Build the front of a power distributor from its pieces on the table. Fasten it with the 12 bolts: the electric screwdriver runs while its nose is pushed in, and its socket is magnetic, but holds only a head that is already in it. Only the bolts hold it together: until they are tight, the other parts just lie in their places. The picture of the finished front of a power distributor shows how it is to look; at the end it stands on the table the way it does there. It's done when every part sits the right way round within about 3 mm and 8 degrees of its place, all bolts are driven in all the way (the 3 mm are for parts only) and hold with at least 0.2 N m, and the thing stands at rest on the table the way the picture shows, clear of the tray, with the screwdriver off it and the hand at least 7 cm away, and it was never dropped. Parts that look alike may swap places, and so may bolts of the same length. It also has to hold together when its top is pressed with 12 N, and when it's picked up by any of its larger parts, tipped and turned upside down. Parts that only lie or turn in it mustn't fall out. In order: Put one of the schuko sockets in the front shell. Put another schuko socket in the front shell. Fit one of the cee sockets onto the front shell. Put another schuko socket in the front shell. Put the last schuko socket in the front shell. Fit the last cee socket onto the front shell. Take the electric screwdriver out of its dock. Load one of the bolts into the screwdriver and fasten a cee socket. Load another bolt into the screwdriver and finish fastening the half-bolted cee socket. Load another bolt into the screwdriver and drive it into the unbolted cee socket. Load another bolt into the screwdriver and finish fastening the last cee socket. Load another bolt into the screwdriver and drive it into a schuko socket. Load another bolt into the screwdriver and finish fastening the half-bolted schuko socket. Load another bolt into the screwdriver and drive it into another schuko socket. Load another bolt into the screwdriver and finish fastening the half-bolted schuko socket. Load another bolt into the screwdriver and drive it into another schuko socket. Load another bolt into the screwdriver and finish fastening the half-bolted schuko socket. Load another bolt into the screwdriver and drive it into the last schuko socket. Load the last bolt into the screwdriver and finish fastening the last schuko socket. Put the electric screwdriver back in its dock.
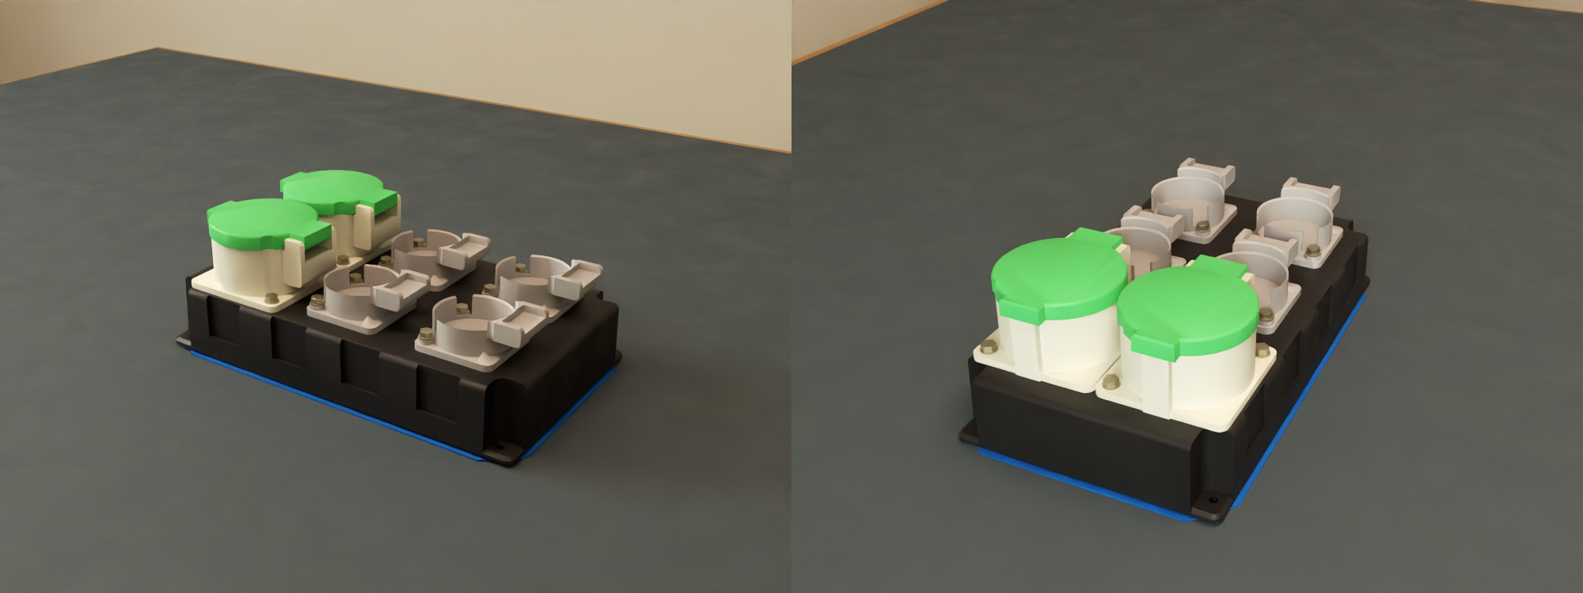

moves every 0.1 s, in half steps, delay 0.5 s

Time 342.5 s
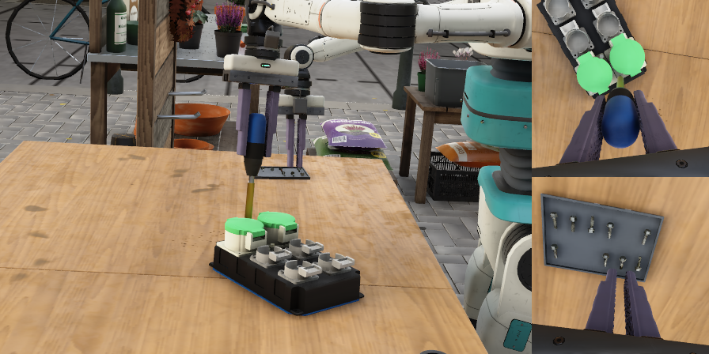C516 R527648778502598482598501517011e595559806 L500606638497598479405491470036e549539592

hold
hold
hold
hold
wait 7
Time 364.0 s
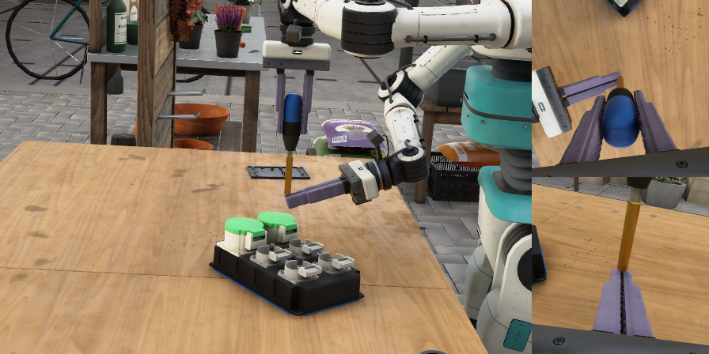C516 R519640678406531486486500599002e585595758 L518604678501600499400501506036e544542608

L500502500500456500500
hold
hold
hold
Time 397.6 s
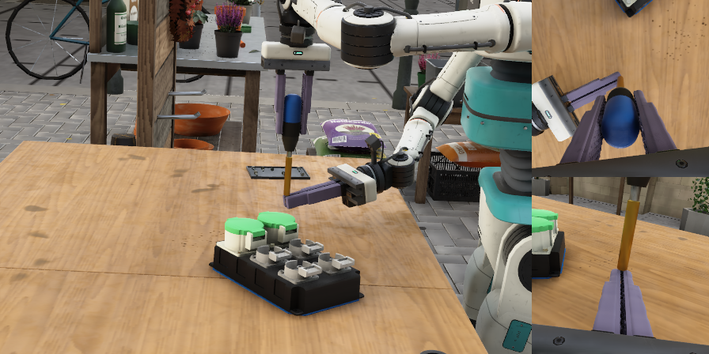C516 R518640678410519461461500592003e606604771 L518604679501600499401501484036e544547609

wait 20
R500498500501500502514
R500498500501500502508
hold
hold
hold
hold
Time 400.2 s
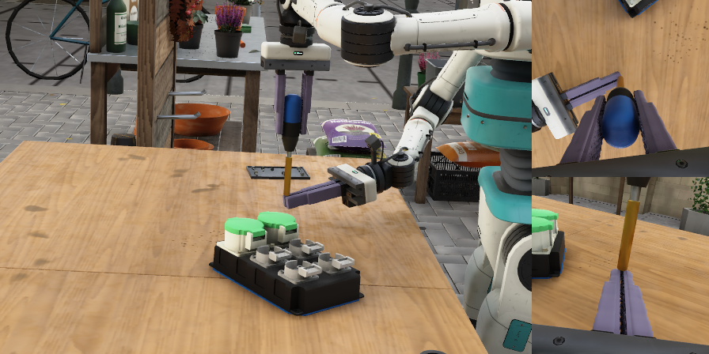C516 R518640678410519461461500592003e606604771 L518604679501600499401500483036e544546609

L500496500
R506502504499500498500 L499492498
R511502508 L499484494
R512500519496502493500 L496474478500498500500
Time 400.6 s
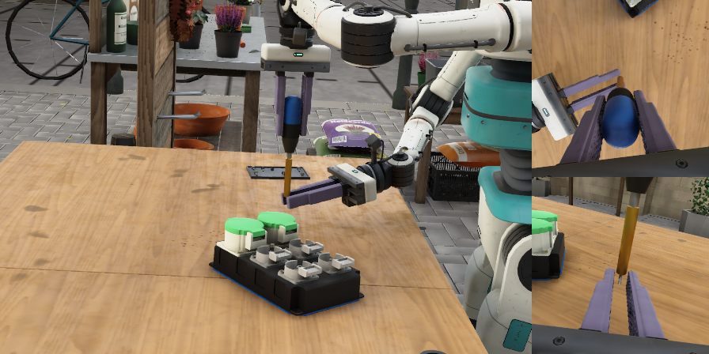C516 R518639678410518461461499592012e606604771 L518605678501600499401501483036e544546609

R512494528491504487500 L497466462498498496500
R503492543488506479500 L491462437499496494500
R495490554484506472500 L487464419498494492500
R490488556483508470500 L486470409497494490500e519474439
R492492555480510470500e491462549 L486476404497494490500e522466440
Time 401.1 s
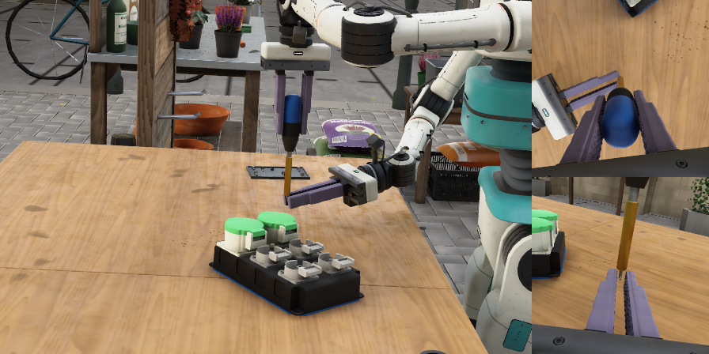C516 R519640679410519461461500592011e607604772 L518603678501600500401501483036e544546608

R492494555482510469500 L485482402497494490500
R492494555483510470500 L486486400497492490500
R493498557483512470500 L488494399497492490500e527486451
R489496559485514470500 L487496402497494490500e527474455
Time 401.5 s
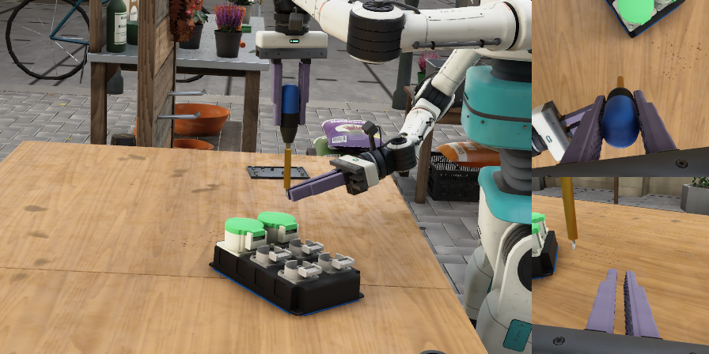C516 R520638688412529463465514593011e608600780 L516596665505600499402504480036e546543599

R491498558485516470500 L488504408496494493500
R492502560485518470500 L491514418496494493500
R492504560487518469500 L493530436497496495500
R492502560488518470500 L496540460498498496500
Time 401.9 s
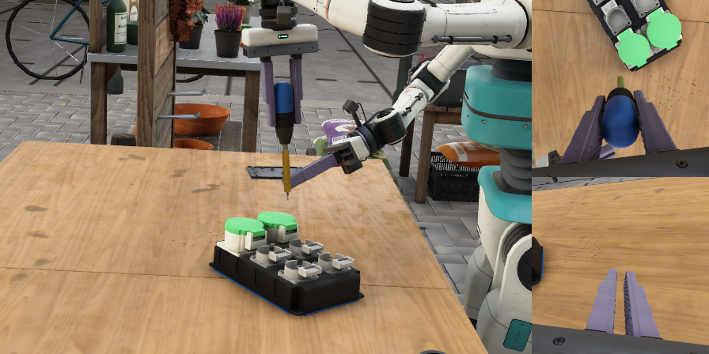C516 R519637700418544464477533592011e606592791 L513593644513599498404512475036e552539587

R492504560488518470500 L497542481
R491504558488520470500 L497540495
R493504557489520470500 L498528501
R493506559490522471500 L501516502
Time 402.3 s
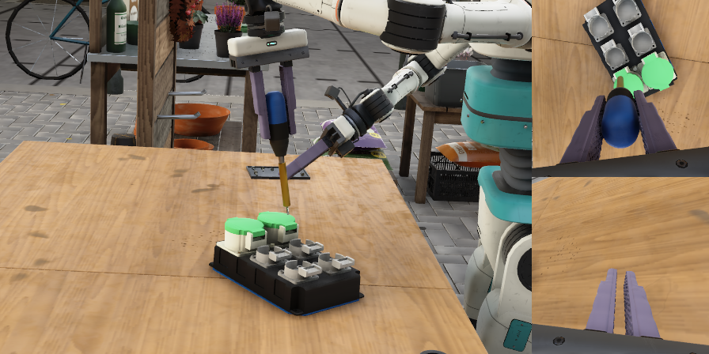C516 R517636713425558467498547588011e605583799 L511594624519598497406517470036e557536579

R493506559490522471500 L501504502500500500500
R493506559492524470500
R493506559493524472500 L500498500
R493508557494524474500
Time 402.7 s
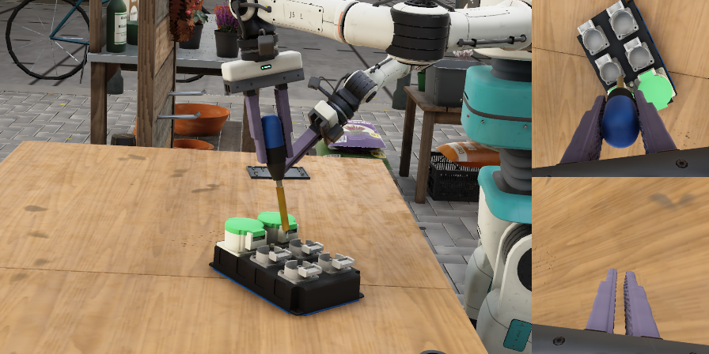C516 R514637726435570471521554582011e603574804 L510603618521598497407519469036e558540577

R493508559496526473500
R495508558496526473500
R494510556497526475500
R493512559498526474500
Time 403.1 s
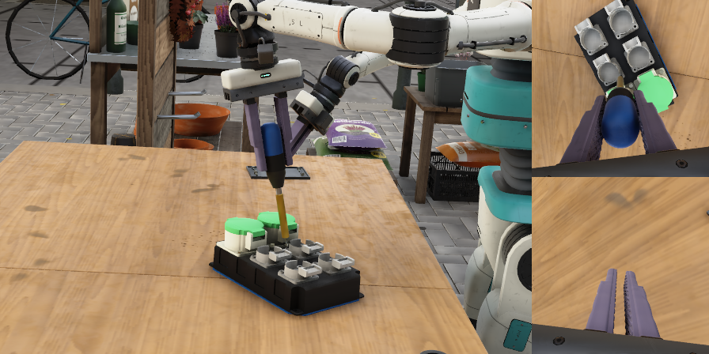C516 R513638739447581475546552572011e601568807 L510606618521598497407519469036e558541577

R492510560499528476500
R494510561501528475500
R494512561502528477500
R493514559502528477500
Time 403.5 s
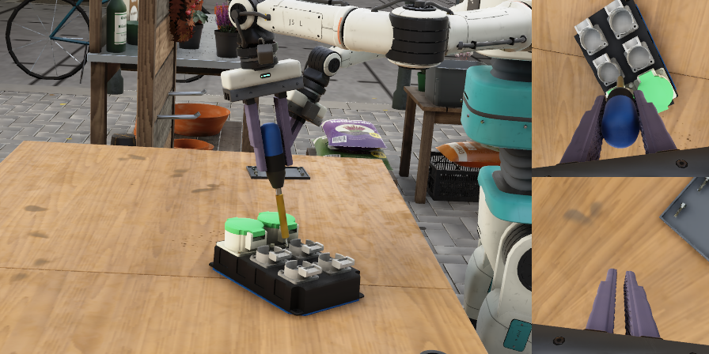C516 R511640752460590480568543559011e599565807 L510606618521598497407519469036e558541577

R494518561505530478500
R492518560506530477500
R494520555507528479500
R494518547507524483500
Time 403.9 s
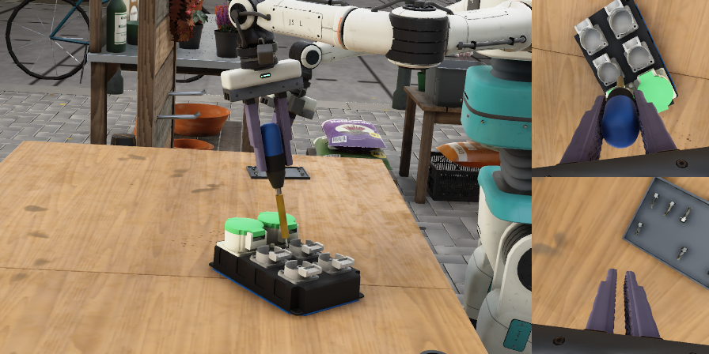C516 R510642765475596486586529542011e594564804 L510606618521598497407519469036e558541577

R496512538505518488500
R497506526503512492500
R499504512503506496500
hold
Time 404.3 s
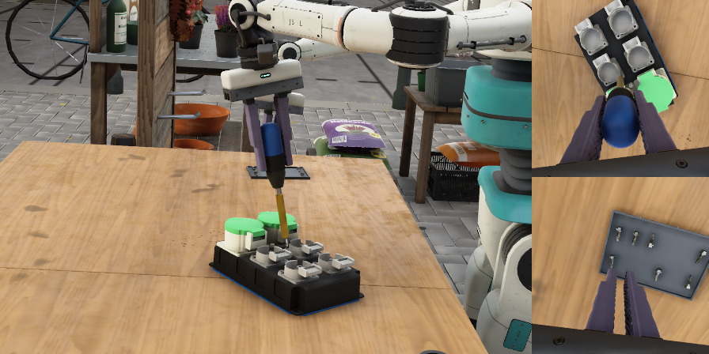C516 R508646778490599492597512522011e587564799 L510606618521598497407519469036e558541577

hold
R501500502
hold
hold
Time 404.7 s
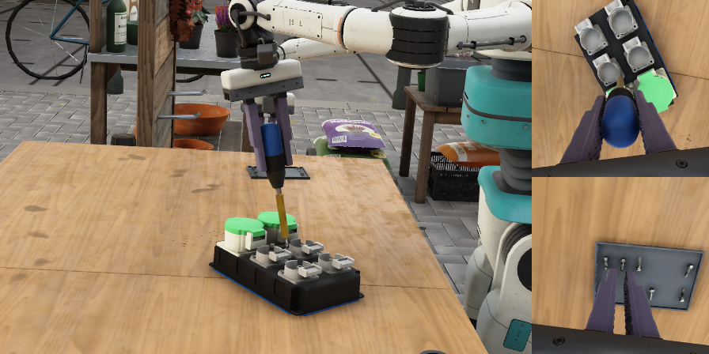C516 R508649786499600495600501508011e581564792 L510606618521598497407519469036e558541577

hold
hold
hold
hold
hold
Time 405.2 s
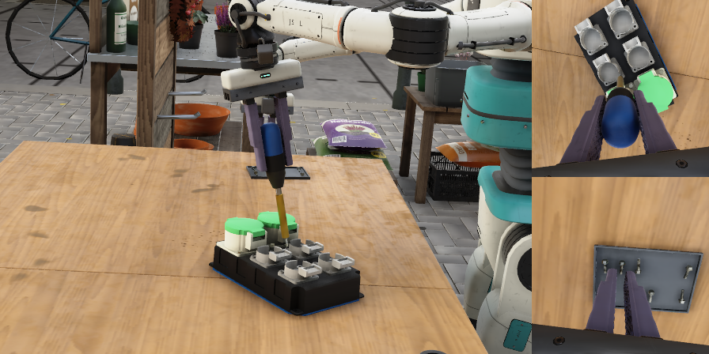C516 R508649786499600497600501508011e581564792 L510606618521598497407519469036e558541577

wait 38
R500506500500496500500 L502502499
R502512499500492500500 L504506498
R502518499500490500500 L502506499
R503520501500492500500 L500504500
R503520501
R500516500 L498504501
hold
R499504498500500500489 L498504501
